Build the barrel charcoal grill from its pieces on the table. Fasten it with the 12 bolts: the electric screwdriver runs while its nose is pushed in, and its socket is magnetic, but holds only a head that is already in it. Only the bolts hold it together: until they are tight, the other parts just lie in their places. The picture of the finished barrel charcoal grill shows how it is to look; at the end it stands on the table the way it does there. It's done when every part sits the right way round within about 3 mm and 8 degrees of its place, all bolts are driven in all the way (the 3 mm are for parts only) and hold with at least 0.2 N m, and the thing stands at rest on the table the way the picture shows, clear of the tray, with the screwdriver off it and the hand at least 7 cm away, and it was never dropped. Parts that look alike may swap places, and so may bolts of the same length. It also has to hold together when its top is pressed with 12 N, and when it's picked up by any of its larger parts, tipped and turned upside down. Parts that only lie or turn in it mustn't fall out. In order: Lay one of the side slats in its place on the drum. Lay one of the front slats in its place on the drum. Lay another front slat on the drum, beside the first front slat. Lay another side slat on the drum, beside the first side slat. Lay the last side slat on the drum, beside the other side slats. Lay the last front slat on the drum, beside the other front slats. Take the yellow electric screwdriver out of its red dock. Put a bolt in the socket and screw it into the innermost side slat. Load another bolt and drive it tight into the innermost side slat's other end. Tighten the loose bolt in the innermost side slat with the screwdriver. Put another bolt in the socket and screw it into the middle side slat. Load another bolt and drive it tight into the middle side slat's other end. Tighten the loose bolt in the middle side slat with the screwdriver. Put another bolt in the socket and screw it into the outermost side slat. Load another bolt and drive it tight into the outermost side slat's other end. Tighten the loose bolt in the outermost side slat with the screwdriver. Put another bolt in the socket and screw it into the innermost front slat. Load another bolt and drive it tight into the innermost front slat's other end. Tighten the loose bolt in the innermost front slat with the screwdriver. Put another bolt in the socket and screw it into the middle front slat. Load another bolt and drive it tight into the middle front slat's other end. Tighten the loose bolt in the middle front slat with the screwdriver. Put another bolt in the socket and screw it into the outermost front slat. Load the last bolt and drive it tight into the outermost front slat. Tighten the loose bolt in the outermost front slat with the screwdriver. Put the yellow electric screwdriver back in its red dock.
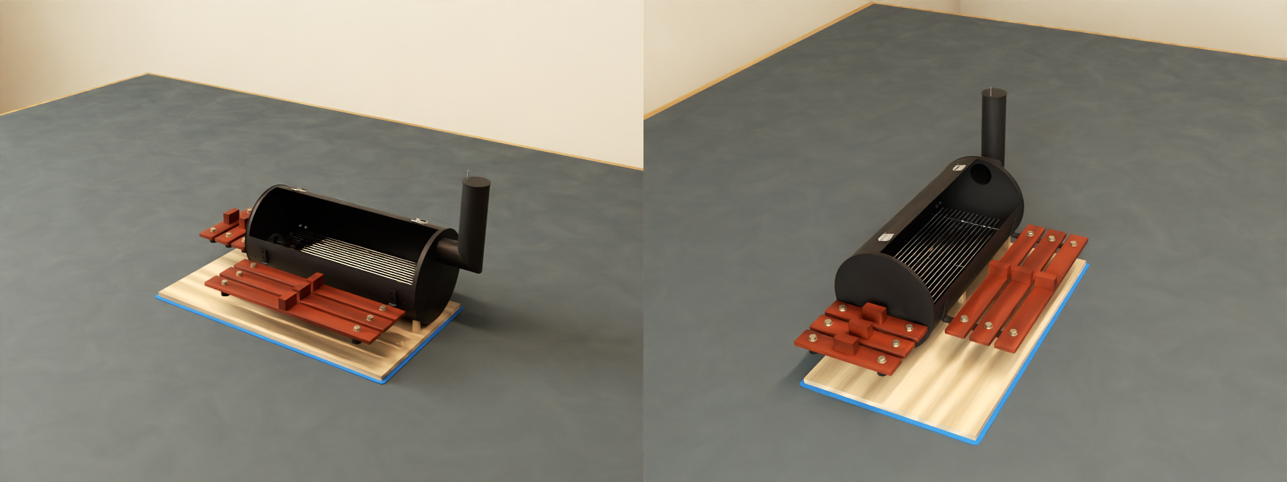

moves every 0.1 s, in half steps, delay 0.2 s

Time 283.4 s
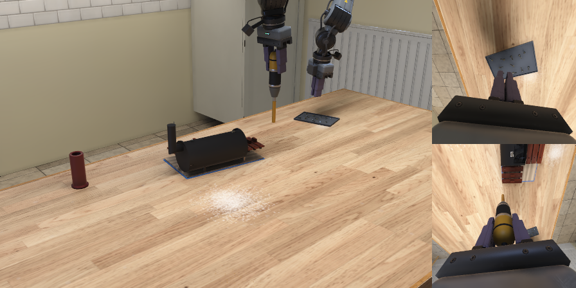C523 R545595617511599508436501577036e473506586 L594642706492599511535513407008e630516739

L499512508502552512500
L496510509501552513500e494506489
L498510510500552515500
L496512509500552515500
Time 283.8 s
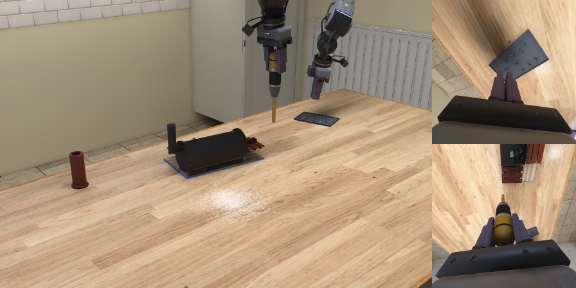C523 R545594617511599508436501577036e473506586 L593645709487598517490516402008e629517734

L497510507500552517500e494512493
L498510510500552517500
L497512512498550516500e491512494
L497514507497550518500
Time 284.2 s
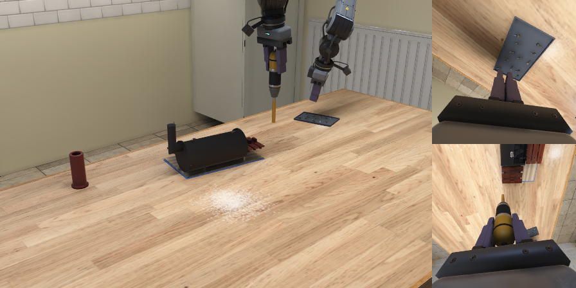C523 R545595617511599508436501577036e473506586 L592647711483596523455513412008e628519732

L497518512497550518500e489516489
L498530510498546516500e483528493
L498538510499536514500
L499536504499518508500
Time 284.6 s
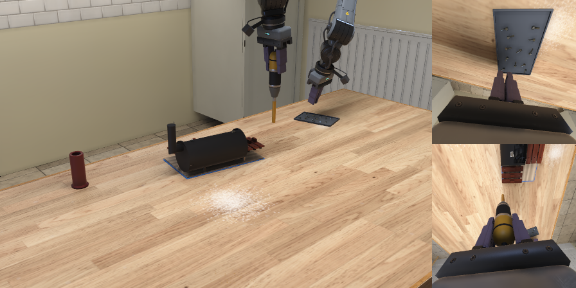C523 R545595617511599508436501577036e473506586 L592653714480594528422502437008e625523730

L500528500499506502500
L500518500
L500510500
hold
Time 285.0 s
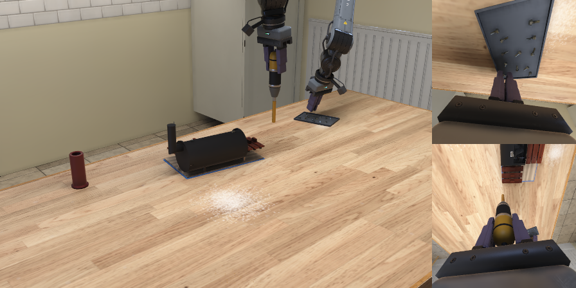C523 R545595617511599508436501577036e473506586 L591659715479593529419500441008e621528727

L501502498
hold
L500500500
hold
hold
